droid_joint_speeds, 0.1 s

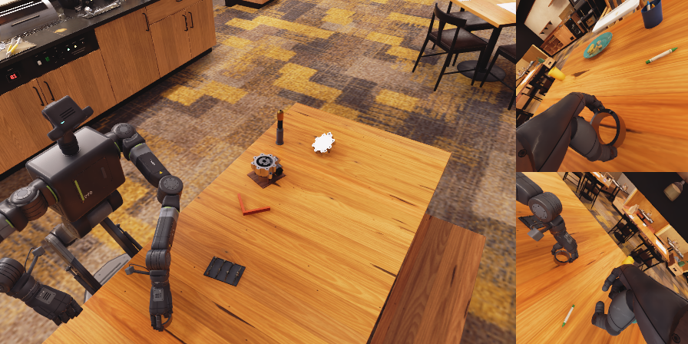R joints 93 86 -70 109 94 -72 5, 430 -404 302, 0 0 -100, 94 34 0, 11, tips 17 29 106, 17 65 108, 6 44 74, -10 40 66, -21 39 60. L joints 76 -10 -85 50 67 -48 8, 551 -198 74, 0 -1 -100, -59 80 0, 69, tips 14 -3 125, 24 -87 126, 6 -87 125, -10 -43 56, -22 -42 51. Torso joints 275. Base. Camera 1228 -563 1383, -41 61 -67, 84 54 -2

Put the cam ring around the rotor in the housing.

[0.00, 0.00, 0.00, 0.00, 0.00, 0.00, 0.00, 0.89, 0.000, 0.000, 0.000, 0.000, 0.000, 0.000, 0.000, 0.000, 0.000, 0.000, 0.000, 0.000, 0.000, 0.000, 0.000, 0.17, 0.16, 0.07, 0.36, -0.05, -0.24, 0.29, 0.44, 0.000, 0.000, 0.000, 0.000, 0.000, 0.000, 0.000, 0.000, 0.000, 0.000, 0.000, 0.000, 0.000, 0.000, 0.000, 0.000, 0.000, 0.000, 0.00]
